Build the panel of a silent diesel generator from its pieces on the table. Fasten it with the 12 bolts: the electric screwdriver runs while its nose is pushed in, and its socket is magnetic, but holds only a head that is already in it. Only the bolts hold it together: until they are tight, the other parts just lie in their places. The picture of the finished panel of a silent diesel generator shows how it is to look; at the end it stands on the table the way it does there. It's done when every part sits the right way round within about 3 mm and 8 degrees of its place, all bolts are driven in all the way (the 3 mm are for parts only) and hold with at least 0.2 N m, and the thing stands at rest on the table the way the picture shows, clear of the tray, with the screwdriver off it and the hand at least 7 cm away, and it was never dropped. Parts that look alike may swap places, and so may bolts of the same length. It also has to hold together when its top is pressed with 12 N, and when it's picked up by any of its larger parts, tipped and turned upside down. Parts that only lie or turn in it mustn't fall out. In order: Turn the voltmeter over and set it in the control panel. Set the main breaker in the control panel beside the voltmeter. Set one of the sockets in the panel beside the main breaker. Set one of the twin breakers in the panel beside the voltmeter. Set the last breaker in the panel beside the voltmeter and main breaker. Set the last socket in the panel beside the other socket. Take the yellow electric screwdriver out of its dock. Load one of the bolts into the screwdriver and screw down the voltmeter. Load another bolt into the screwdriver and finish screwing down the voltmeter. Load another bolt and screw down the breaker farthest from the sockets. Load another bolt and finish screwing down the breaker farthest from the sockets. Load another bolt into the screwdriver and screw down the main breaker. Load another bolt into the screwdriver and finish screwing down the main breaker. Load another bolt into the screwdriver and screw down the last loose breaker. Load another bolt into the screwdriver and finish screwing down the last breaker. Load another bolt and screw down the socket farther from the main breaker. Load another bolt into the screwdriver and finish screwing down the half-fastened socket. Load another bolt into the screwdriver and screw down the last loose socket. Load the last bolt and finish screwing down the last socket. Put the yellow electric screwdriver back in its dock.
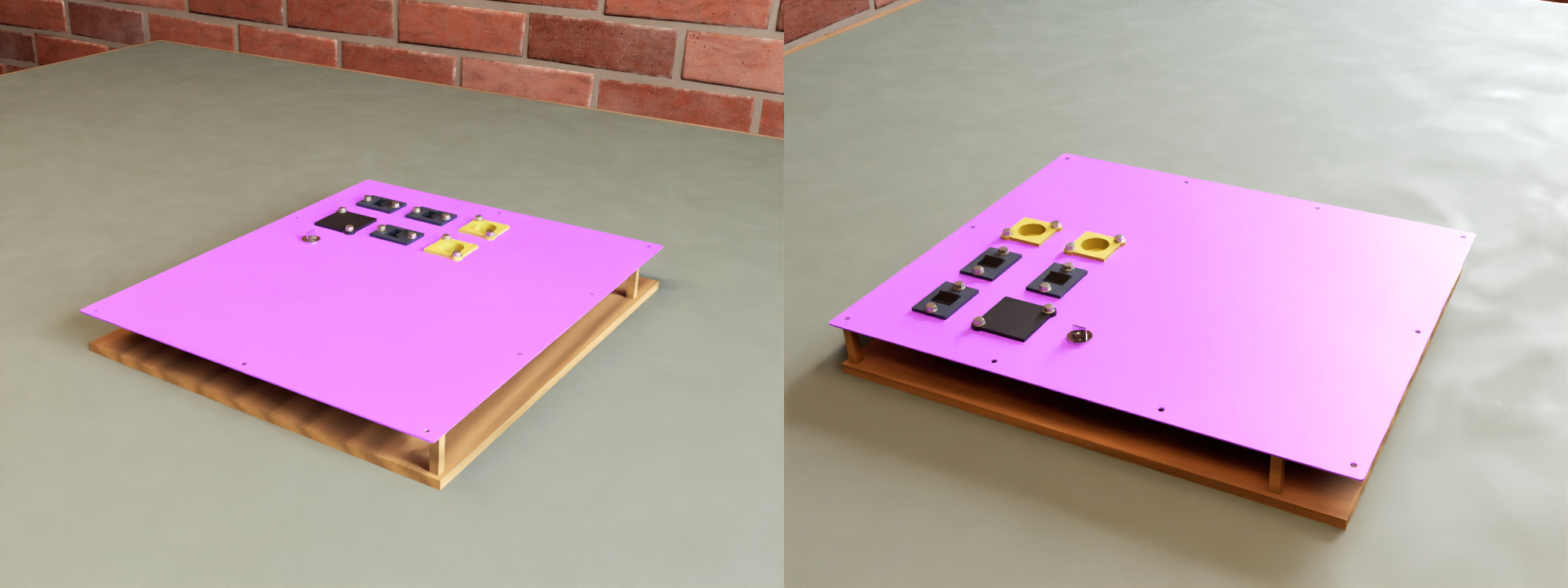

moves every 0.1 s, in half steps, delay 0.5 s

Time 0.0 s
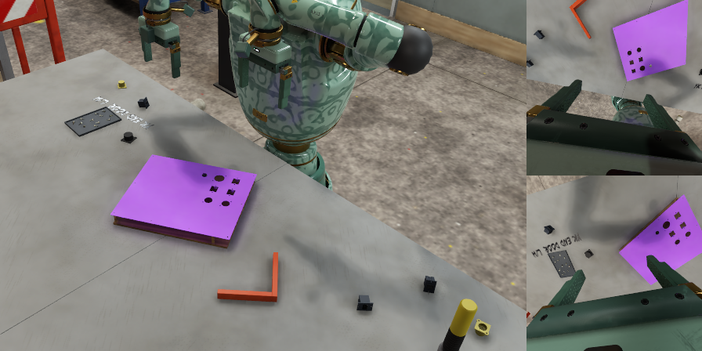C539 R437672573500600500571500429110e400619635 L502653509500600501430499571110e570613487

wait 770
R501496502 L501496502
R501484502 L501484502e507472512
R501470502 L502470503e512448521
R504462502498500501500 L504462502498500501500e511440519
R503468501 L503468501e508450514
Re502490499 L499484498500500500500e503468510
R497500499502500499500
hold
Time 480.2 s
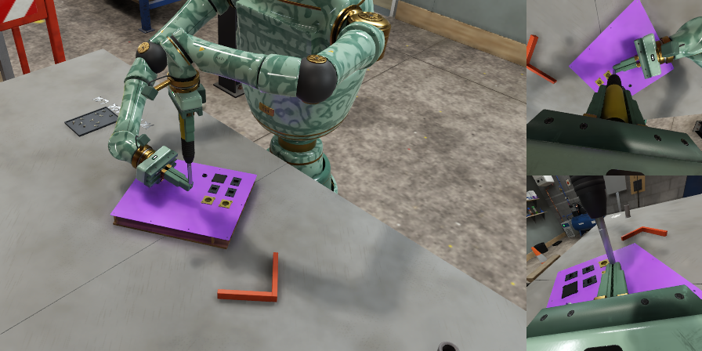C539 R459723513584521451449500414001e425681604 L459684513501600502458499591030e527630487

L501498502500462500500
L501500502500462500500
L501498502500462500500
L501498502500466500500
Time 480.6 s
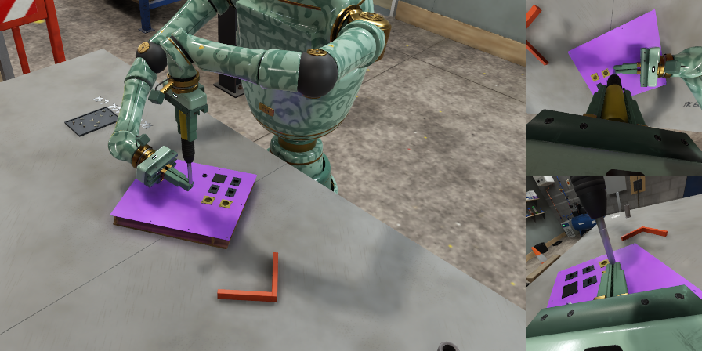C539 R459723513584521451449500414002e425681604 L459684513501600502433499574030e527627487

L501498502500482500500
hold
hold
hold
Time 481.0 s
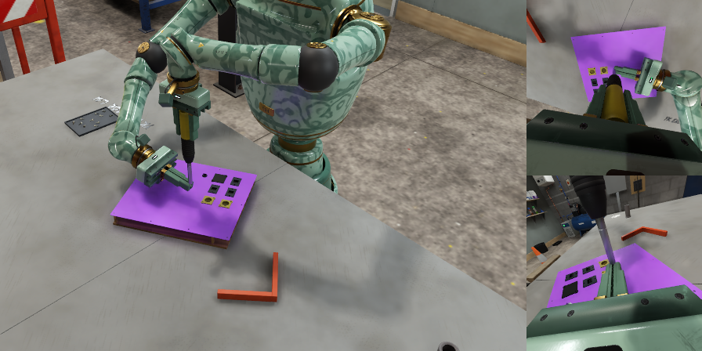C539 R459723513584521451449500414002e425681604 L459684513501600501415500552030e527624488

Le501452513
Re497502502
hold
hold
hold
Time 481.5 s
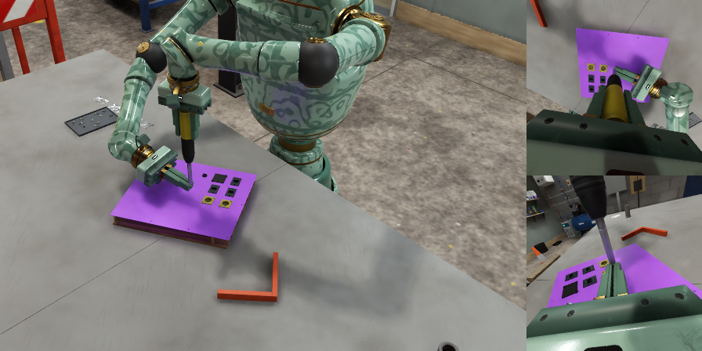C539 R459723513584521451449500414002e425681604 L459684513500600501408500538030e527622488

L503498501
hold
hold
hold
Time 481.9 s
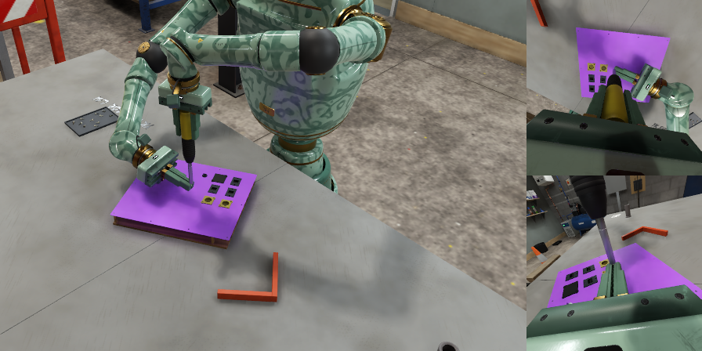C539 R460724513584521451449500414002e425681604 L459684513501600501408500538030e527617490

hold
hold
hold
hold
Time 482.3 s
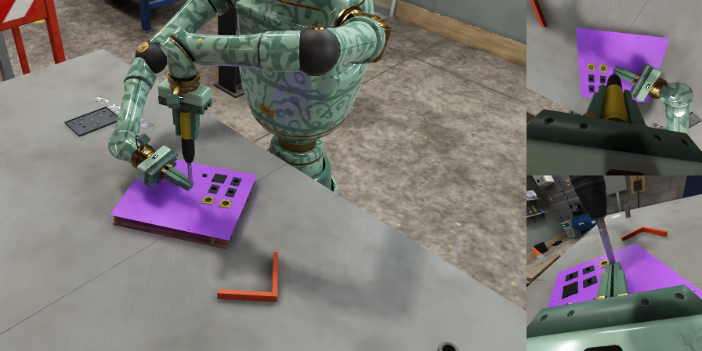C539 R460723513584521451449500414002e425681604 L459684513500600501408500538030e527617490

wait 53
R501498502500500500514
R501498502500500500508
hold
hold
hold
hold
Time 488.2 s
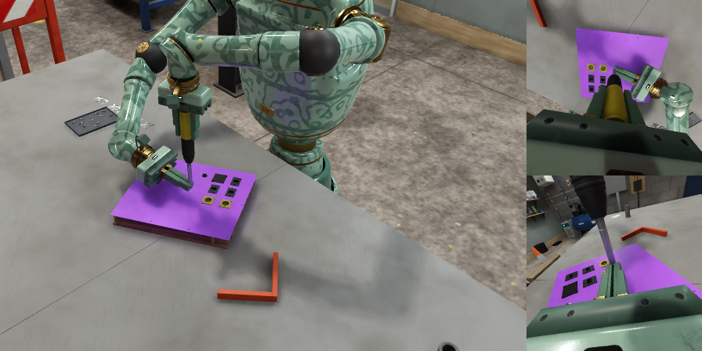C539 R459723513584521451449500414002e425681604 L459684512500600502408500538030e527617490

hold
hold
hold
hold
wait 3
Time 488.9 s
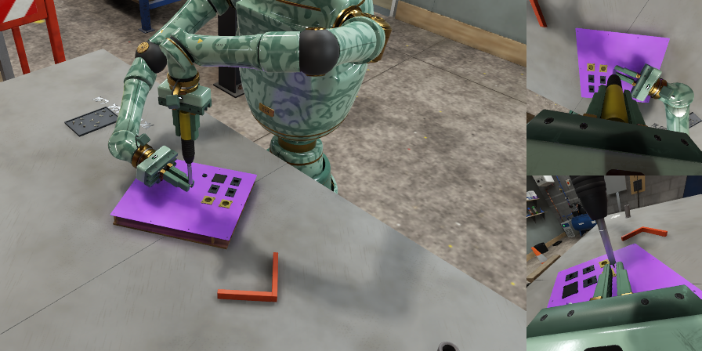C539 R459723513584521451449500414009e425681604 L459684512500600502408500538030e527617490

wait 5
R491498505
R482494513
R463490524503500501500
R447488536504502500500
R438490549516504500500 L503492505
R432492562531506500500 L508488509
R431496572545510501500 L518488522
R433504575556516499500 L530494538
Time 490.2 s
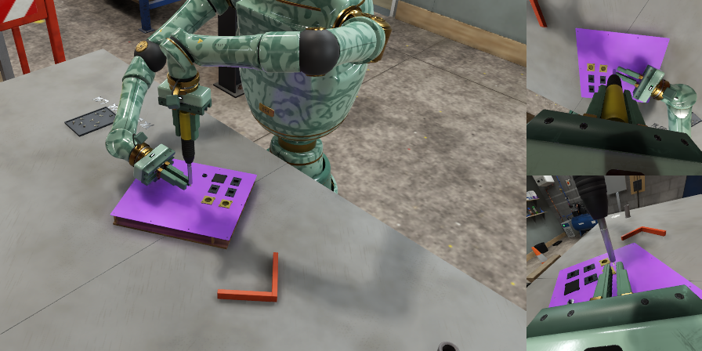C539 R457723514584521451449500414009e424680605 L459684512500600502408500538030e527617490

R433510579561520501500 L539496546
R435510583562524503500e463440555 L544496551
R434510581560528504500 L547496551
R433510579559530505500 L546496550
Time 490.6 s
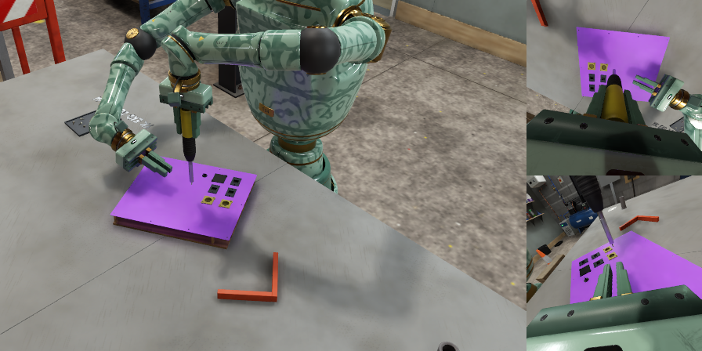C539 R442721526582530451446514417009e416676614 L460683514500600501408500538030e527616490

R433508579557532506500 L543498549
R433506579555536507500 L542500547
R433506579553540508500 L534510541
R433506579552542509500 L524520528
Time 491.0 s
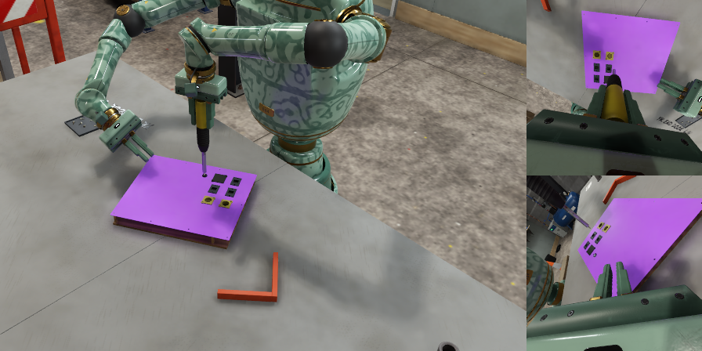C539 R429723541575549456435543438009e407664628 L467683523500600501408499538030e530613489

R433506579548542511500e496452533 L514530515
R431506579547546512500 L507536508
R429506580545548513500 L505530504
R428506582541550515500 L504520502
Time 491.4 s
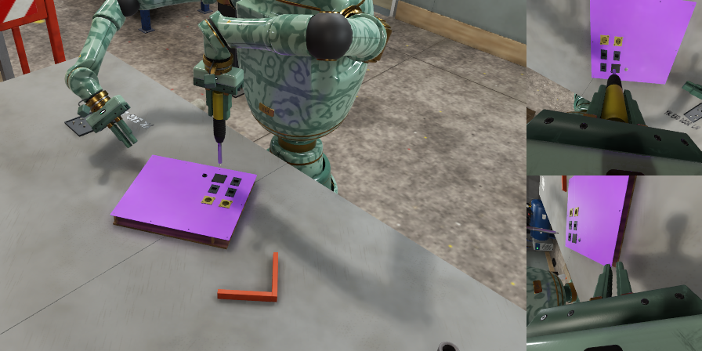C539 R413725560561571464421559484009e403653639 L477683534500600501408500538030e532609490

R428500582539552519500e503478540 L500508500
R428496582537552520500 L500500500
R427498581533554520500e507494540
R428500578529556522500
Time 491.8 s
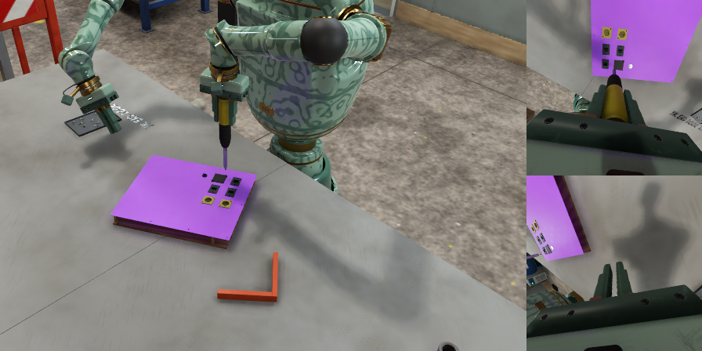C539 R398726577544586474420551532009e402644647 L480691537500600502408500538030e530611490

R434504577526554524500
R437506570522548524500e507506528
R451514555516538519500
R470528536510524513500
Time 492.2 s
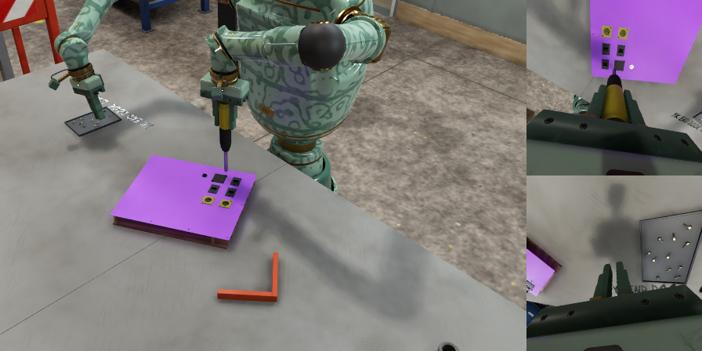C539 R382726595524596486436527572009e402639656 L480693537500600502408500538030e529614489

R485538518505512509500
R493542509
R498534504501502502500
R500522500
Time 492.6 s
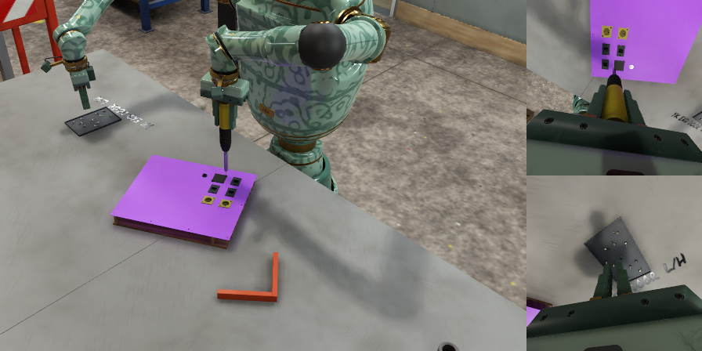C539 R369727610505600497466504594009e404639663 L480693537500600502408500538030e529614489

hold
hold
R500500500
hold
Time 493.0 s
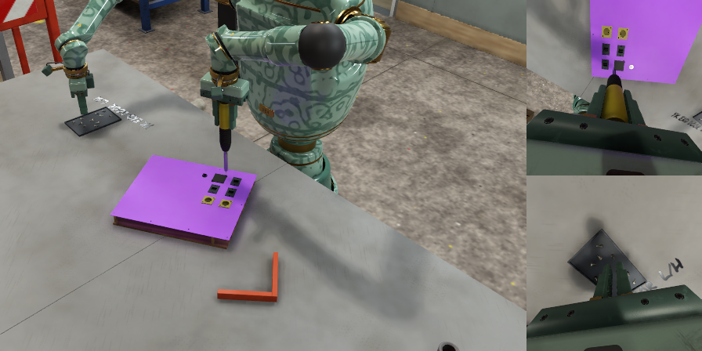C539 R366735614501600500474500597009e404642663 L480693537500600502408500538030e529613489

hold
R501498502
hold
hold
